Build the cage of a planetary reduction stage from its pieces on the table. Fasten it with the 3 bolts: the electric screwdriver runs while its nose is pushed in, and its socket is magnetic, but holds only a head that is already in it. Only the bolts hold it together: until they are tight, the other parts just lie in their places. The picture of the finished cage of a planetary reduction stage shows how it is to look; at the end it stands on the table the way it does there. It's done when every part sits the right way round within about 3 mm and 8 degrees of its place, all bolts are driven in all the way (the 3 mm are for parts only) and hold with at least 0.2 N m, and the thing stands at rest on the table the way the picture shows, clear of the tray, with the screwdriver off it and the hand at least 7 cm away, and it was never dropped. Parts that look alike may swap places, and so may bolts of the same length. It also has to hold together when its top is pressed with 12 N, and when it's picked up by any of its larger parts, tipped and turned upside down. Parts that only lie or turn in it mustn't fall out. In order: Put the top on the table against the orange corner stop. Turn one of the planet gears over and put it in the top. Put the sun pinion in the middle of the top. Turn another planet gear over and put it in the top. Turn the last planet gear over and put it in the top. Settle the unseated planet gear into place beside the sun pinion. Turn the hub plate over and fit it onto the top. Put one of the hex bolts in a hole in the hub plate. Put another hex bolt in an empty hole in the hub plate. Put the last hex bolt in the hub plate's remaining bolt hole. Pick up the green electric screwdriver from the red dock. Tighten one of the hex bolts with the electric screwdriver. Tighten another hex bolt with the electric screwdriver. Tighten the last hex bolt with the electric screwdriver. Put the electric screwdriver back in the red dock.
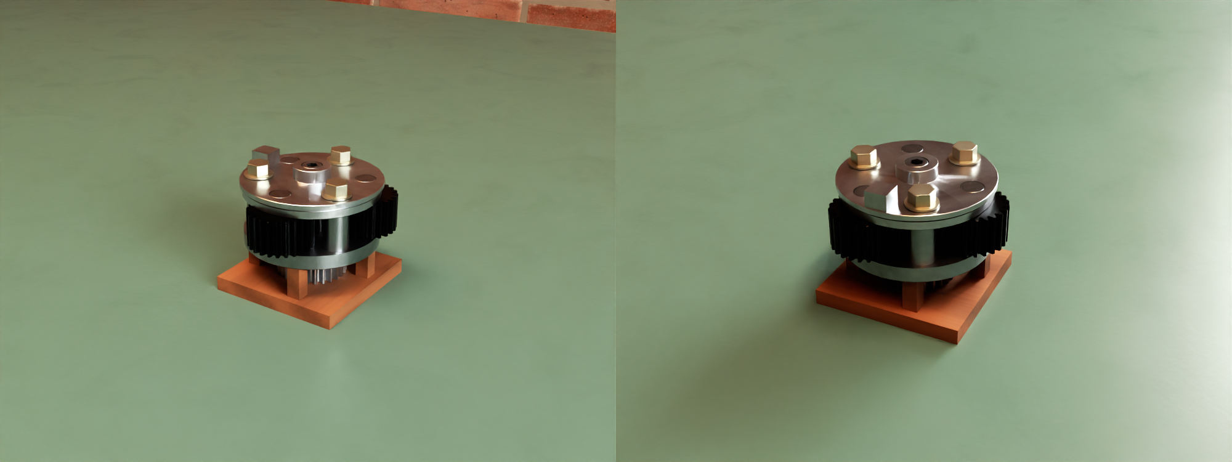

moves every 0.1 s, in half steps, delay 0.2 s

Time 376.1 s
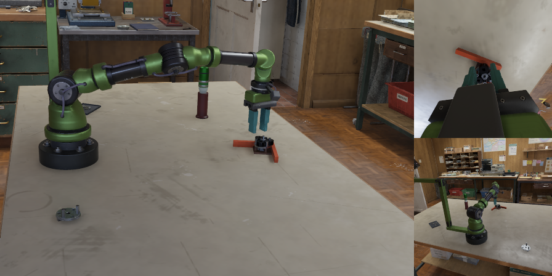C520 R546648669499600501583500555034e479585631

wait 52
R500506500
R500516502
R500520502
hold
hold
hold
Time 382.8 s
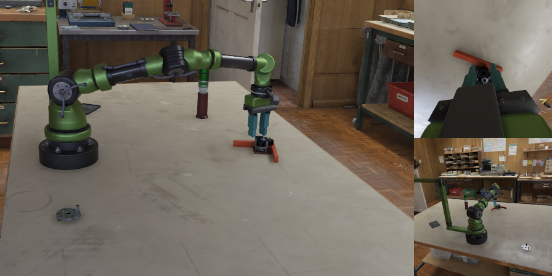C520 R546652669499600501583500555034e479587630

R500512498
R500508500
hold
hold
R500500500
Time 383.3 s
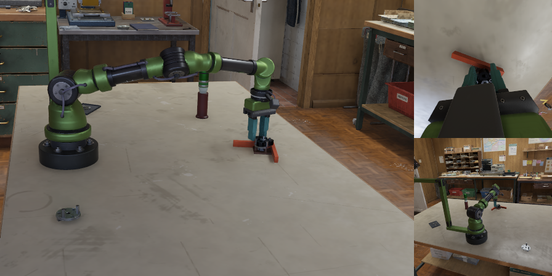C520 R546655669499600501584500555034e479588630

hold
hold
hold
hold
hold
hold
hold
R500500500500500500466
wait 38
R500500496
R500498494
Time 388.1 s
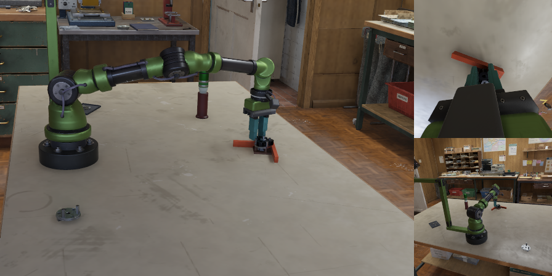C520 R546655669499600501584500555025e479588630

R500498492
hold
hold
hold
hold
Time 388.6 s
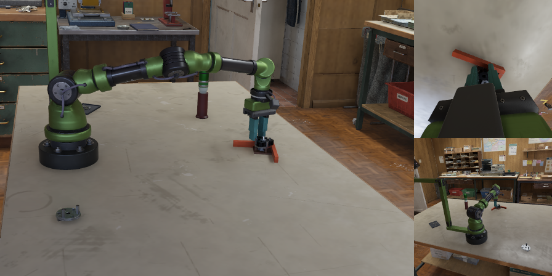C520 R546655668499600501584500555025e479587629

hold
hold
hold
hold
hold
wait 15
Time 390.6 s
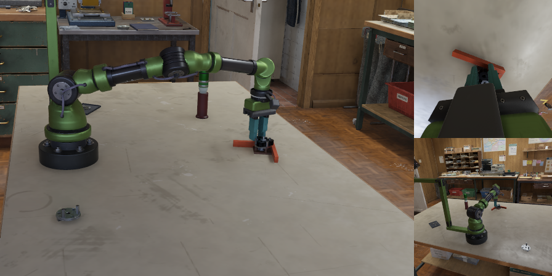C520 R546655668499600501584500555025e479587629

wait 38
R500500500
R500502500500500500515
R500502500500500500508
hold
hold
hold
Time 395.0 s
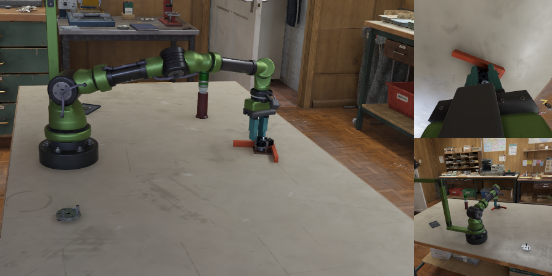C520 R546655668499600501584500555025e479587629

hold
hold
R500494500
R500486500
R500476500
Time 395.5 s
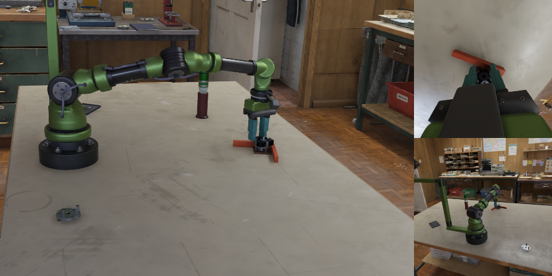C520 R546655668499600501584500555033e479587629

R498470500
R498470500
R498478500
R500490500
hold
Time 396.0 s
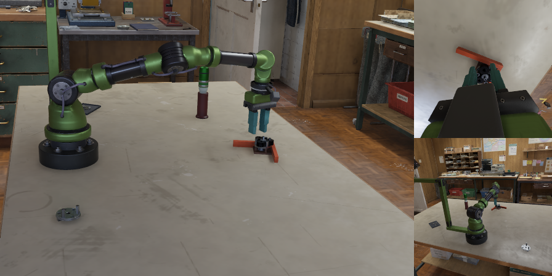C520 R546648668499600501584500555033e478584630

hold
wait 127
R500498498
R500492492500502500500
R501486482500506500504
R500486462500514500500
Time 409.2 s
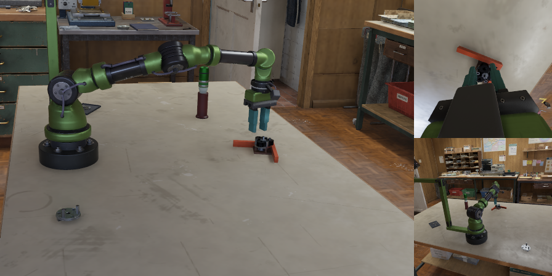C520 R546647667499600501584500555033e478584630

R499490438500524500503
R498494416500532500500
R494496404500536500500
R491496395500538502500
R489496391500540502504e477482429
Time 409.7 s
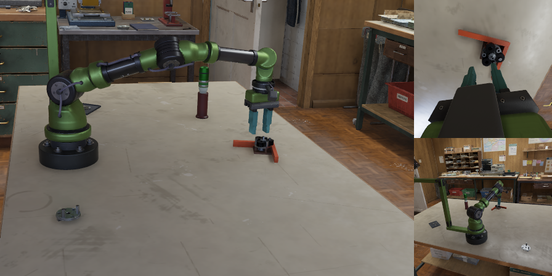C520 R545644652499600501593500537037e476579620

R483496391500540500500
R477498393500540500507
R471500395500542500500
R465502394498544502500e459482436
R461502394498544502500
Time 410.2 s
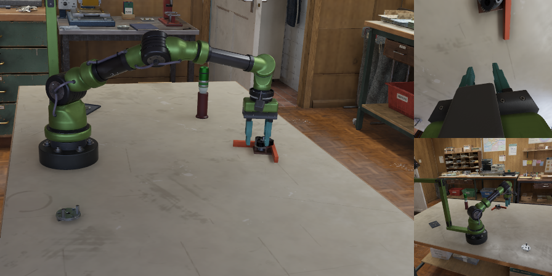C520 R540644620500600501600500496043e467572598

R457500398500542500504e452472454
R451500400500542500500e449456474
R446500403500544500500e450452490
R442500405500546502500e454452498
R438500407500546502505e458456504
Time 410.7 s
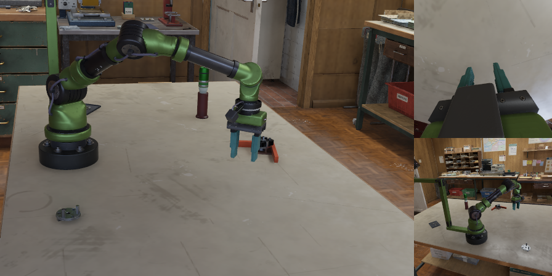C520 R529644596500600501592501461047e456565588

R434500411500546500500e461458510
R432498415500546500500e465460514
R428496419500546500500e469464519
R423496422500546502505e473468521
R419498428500548502500e477472521
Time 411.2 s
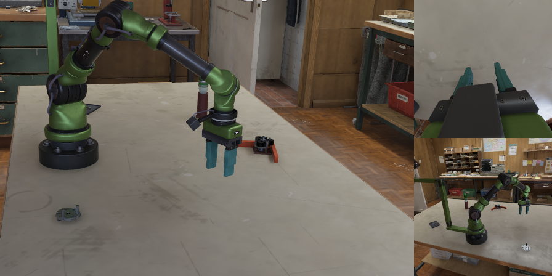C520 R509644570500600501563501423052e443551590

R415500432498548500500e479476521
R411500436498550500500e481478521
R407500440500550502505e487482519
R404502444500550502500e491486518
R402502449500552500503e493488518
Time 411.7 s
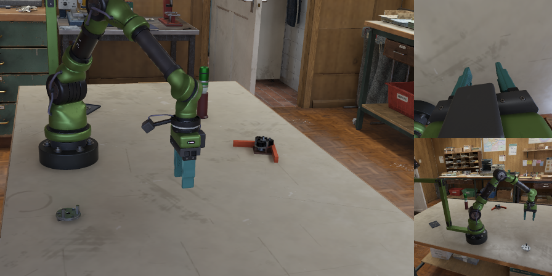C520 R489643553501600501526501404062e438546595

R398500455500552500500e493490516
R396498461500552502503e493490512
R393500469500554502500e494492510
R393500475500556500500
R389498483500556500500e482490503
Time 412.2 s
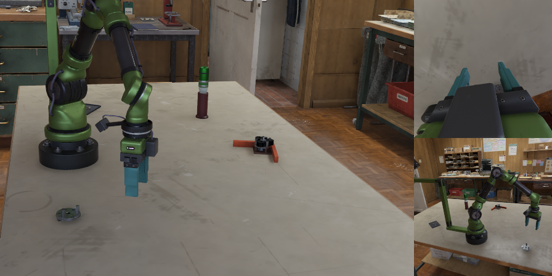C520 R459643540501600501473501404068e435542600

R388500491500556502505e488492505
R396508499500554502500
R408518502500548500500e494500494
R432534503500536500500
R458542502500522502500e527520479
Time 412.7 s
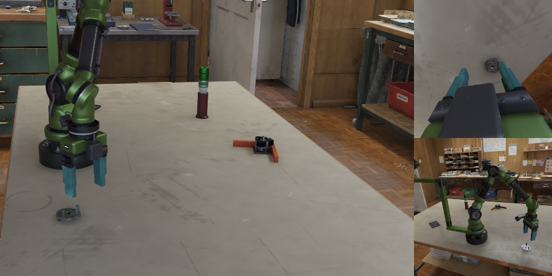C520 R433644538501600500433501426073e431540600

R480538503500512502500
R494528502500504500504e523516487
R500514500500500500500
R502504500
R500500500500500500497
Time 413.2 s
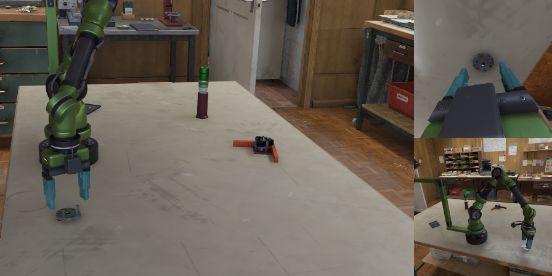C520 R425653539501600500422501437073e436544596

hold
hold
hold
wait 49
R500506500500498500500
R500514498500496500500
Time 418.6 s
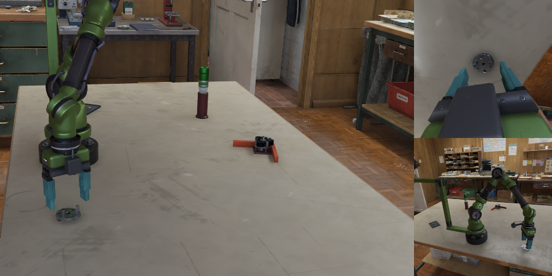C520 R425653539501600500422501437074e436545596

R500524498500496500500e513514487
R500530500500496500500e523520485
R498528500
R500518500500498500500
R500510498
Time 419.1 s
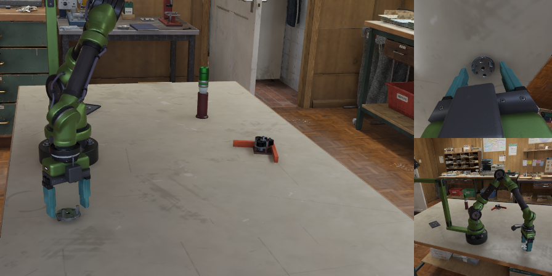C520 R425659538501600500424501435074e439547593

hold
R500502498
R500502500500500500460
R500502500500500500460
R500502500500500500460
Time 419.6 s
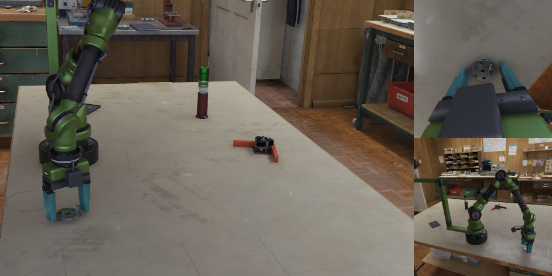C520 R425661538501600500425501434074e440549591

hold
R500500500500500500460
R500500500500500500490
R500500500500500500490
R500500500500500500490
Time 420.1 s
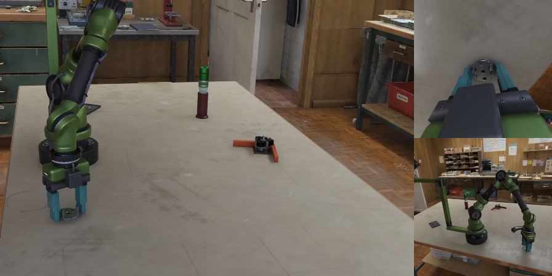C520 R425661538501600500425501434056e440549591

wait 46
R500498500
R502490500
R506478500
R518472499500494500500
R536470496500488500500
R558480491500480500500
R579490488500474500500
R591496484500472500500
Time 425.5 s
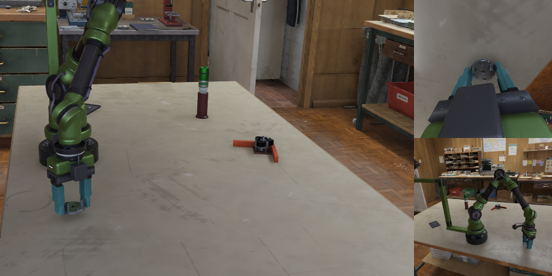C520 R429656538501600500427501431056e440547595

R591500484500472500500
R581506488500474500500e532522501
R562512491498480500500
R540518494498488498500
R518524497500494498500
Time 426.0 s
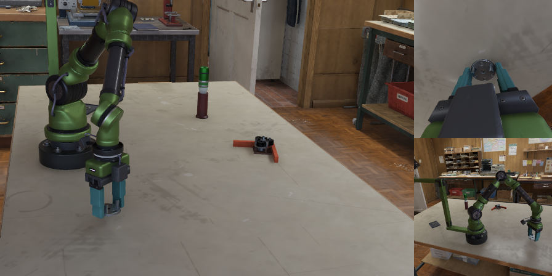C520 R451655534500600501447500415056e447551596

R504524498
R500516500
R500508500
R500504500500500500514
R500502500500500500509
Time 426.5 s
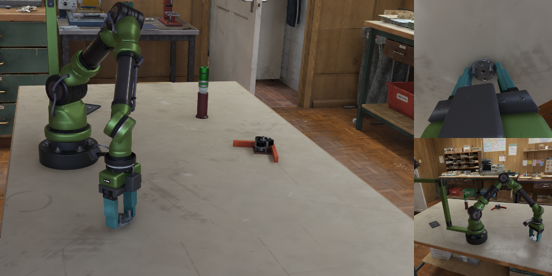C520 R457661533501600500452501412056e450555594

hold
hold
hold
hold
hold
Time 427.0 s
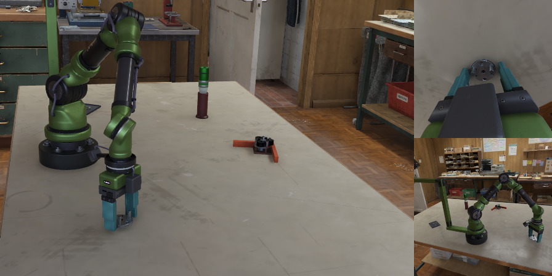C520 R457661533501600500452500412065e450555594

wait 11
R500490500
R500478500
R500468500500502500500
R500462500500506500500
R500470500498516498500
R498484500496528494504
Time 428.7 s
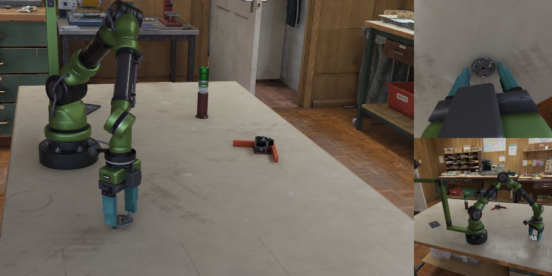C520 R457657533501600500451501413065e449553595

R498494500496540490500
R498498500497550488500
R498500500499558486500
R498500500499562484505e504496510
R498500502499560482500
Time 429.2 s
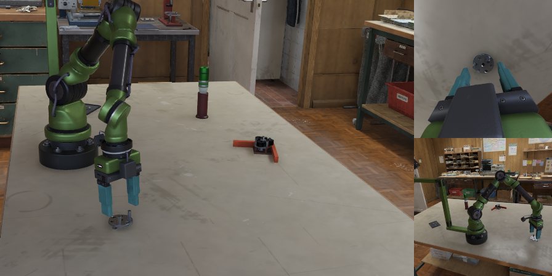C520 R456653533508600496424503435069e448550599

R498500502501560480497
R498498500503560480500
R498498500505558480500
R500498502505556478500
R498498502507554478503
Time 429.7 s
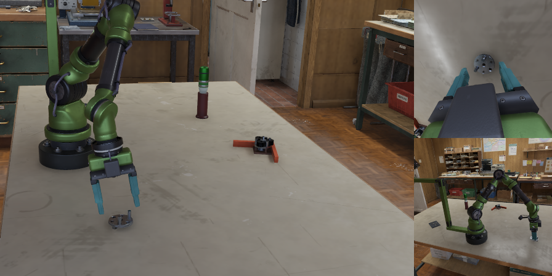C520 R456652533520597489403517481071e447549601

R498498500509552478500e500498502
R498498500509550478500
R500500502509548478500
R498498500509546476497
R498498500511544476500
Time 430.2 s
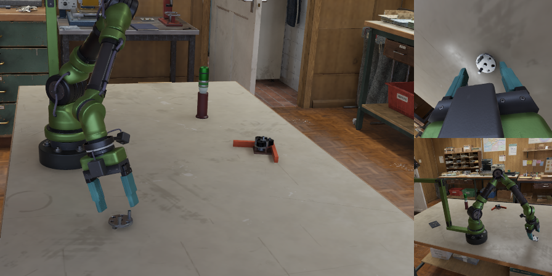C520 R455652533532593483412536530074e446548601

R498498502511542476500
R498498502511540478500
R498498500513538479500
R498498500513536477500
R498498500513534477500
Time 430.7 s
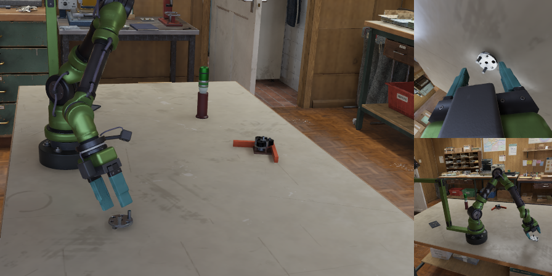C520 R455651534543587476441547565071e443546601

R500498502513534477500
R500498502515534477505
R498500502517534477500
R496500502519534477500
R496498502519534475497
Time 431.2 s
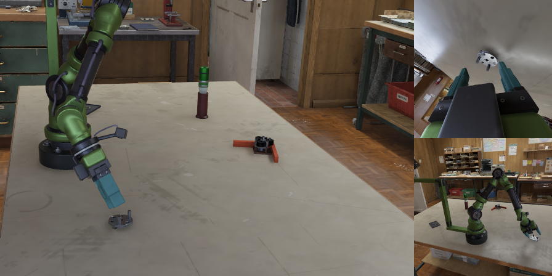C520 R454651534552580471477546585071e442546598

R498498502521536475500
R500498502523536475500
R498498502525536475500
R496498500525534475500
R498500500525534477500
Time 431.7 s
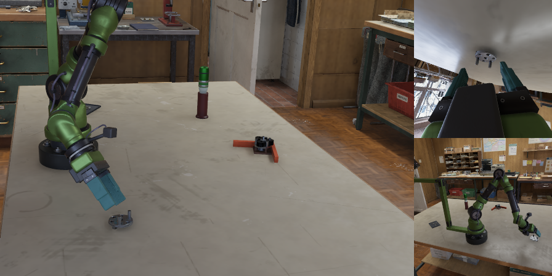C520 R454651534560573467516530594074e440547595

R500504502523528479500
R498508502519522483500e513516487
R498514500512514491504
R500518500506506496500e527524489
R502514500502502498500
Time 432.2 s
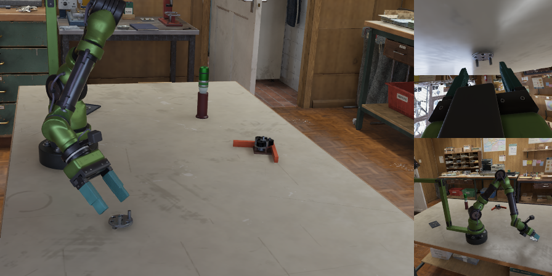C520 R453651534565567464546503589073e441549592

R500506500500500500497
hold
hold
hold
hold
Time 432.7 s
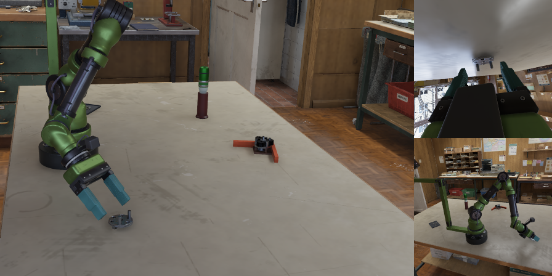C520 R453654534565567464548500588074e444552590

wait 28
R502502500498500498500
R504502498496502494500e508512492
R508504498495502488500e517522485
R512504497491500482500e519534475
R512506497487500477500e522544467
R512508497487502479500e521548469
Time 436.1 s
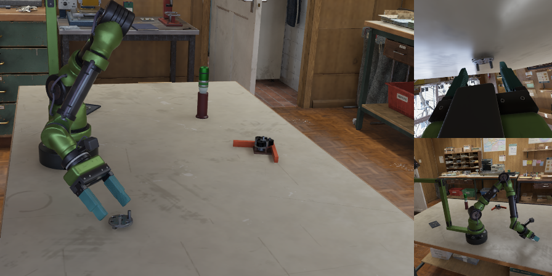C520 R454654534568563462549500587074e446555589

R510508496491502484500e521542475
R506508496494500490500e517534485
R506510496496500494500e516528491
R506510496e518524497
R506510496e520522503
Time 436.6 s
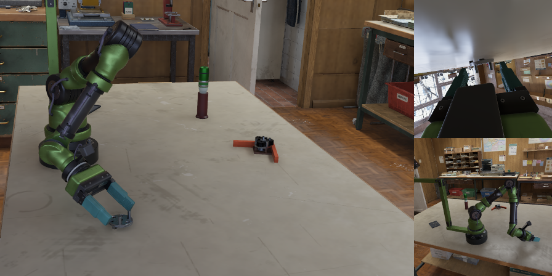C520 R457656533576548456549501587074e451566582

R504506498
R502504500e514512505
hold
hold
hold
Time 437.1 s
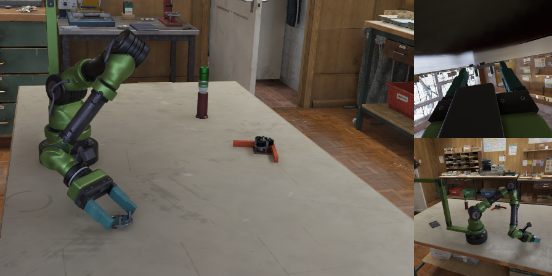C520 R458658532577547456549501587074e455571582

R500500500500500500460
R500500500500500500460
R500500500500500500460
R500500500500500500460
R500500500500500500460
R500500500500500500490
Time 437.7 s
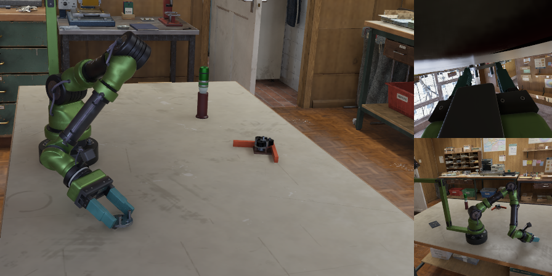C520 R458658532577547456549501587056e456571582

R500500500500500500490
R500500500500500500490
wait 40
R500494500
R500482500
R508466504500498506500
R519454515499494514500
R535452528499488526500
R548460540500484536500
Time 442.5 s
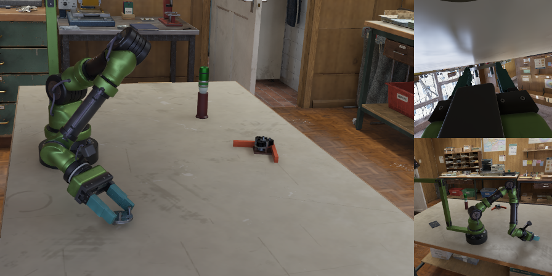C520 R458655533576548457549502587056e456567585

R556470547502482542500e518458637
R558482547504484544500
R558488549508484544500
R556492551512484543500
R554492553514484543500
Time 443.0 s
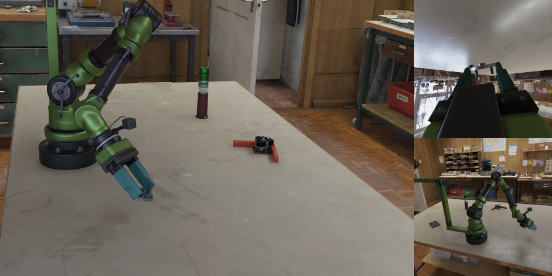C520 R471645543561572467534514593056e460555617

R553490559514484543500
R551488564512484543500e515528565
R547492568510482543500
R545496570508480544500
R543498570504480544500
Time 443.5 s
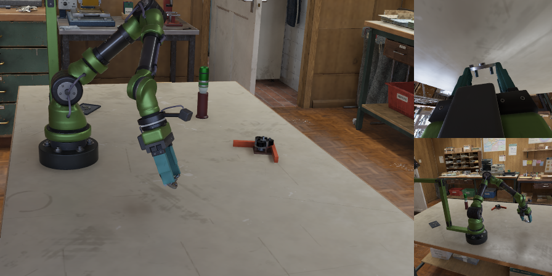C520 R487642560528595486511511599056e463559641

R541500572500480544500
R541502574496480544500
R539506574492480544500
R537510572488482543500
R531510571486482543500
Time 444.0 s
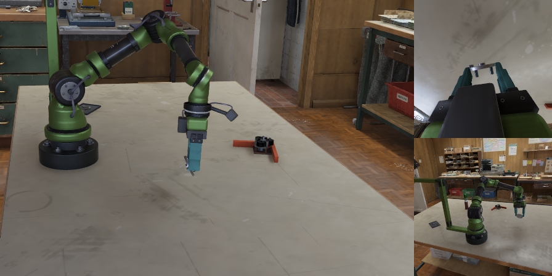C520 R499642580489599488488511599056e467570653

R525512569486484543500
R523512569486484543500
R521512569488484543500
R519514571490484544500
R517516571494484544500
